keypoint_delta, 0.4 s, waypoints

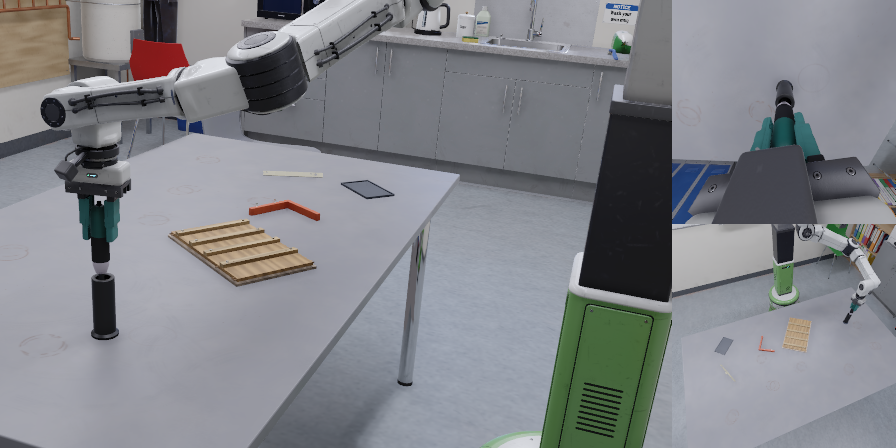R -368 488 1243, 0 100 1, 100 1 -10, 30. Base. Camera 682, 2 34 94, 100 -7 0

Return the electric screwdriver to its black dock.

R503505501530500498470500504
